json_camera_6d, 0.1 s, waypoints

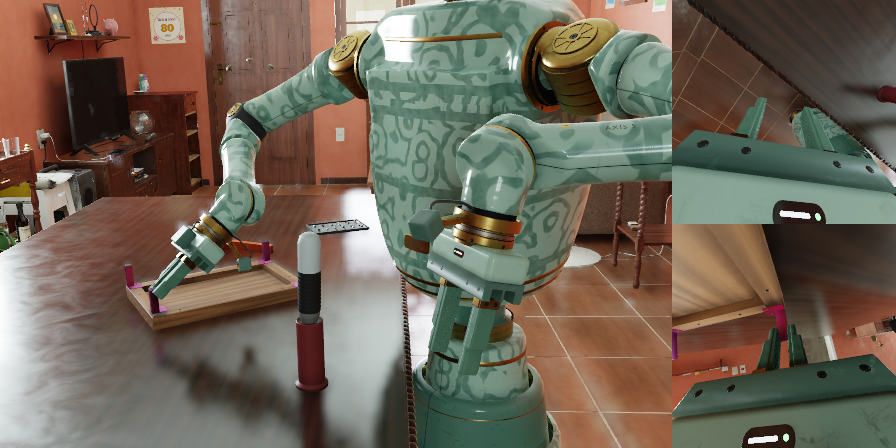R -310 115 1210, -65 73 -20, 49 20 -85, 12. L 125 135 730, -21 96 16, -36 -23 90, 50. Base. Camera 483, -3 -97 -26
{"right": {"position": [-0.310, 0.115, 1.210], "rotation": [0.578, 0.649, 0.494, 0.494, 0.203, -0.845], "gripper": 0.012}, "left": {"position": [0.125, 0.135, 0.730], "rotation": [-0.908, -0.132, -0.398, -0.363, -0.228, 0.903], "gripper": 0.050}, "base": [0.000, 0.000, 0.000]}

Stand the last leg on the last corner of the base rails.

{"right": {"position": [-0.310, 0.119, 1.211], "rotation": [0.576, 0.649, 0.498, 0.492, 0.212, -0.844], "gripper": 0.000}, "left": {"position": [0.125, 0.136, 0.730], "rotation": [-0.904, -0.133, -0.407, -0.371, -0.230, 0.900], "gripper": 0.050}, "base": [0.000, 0.000, 0.000]}
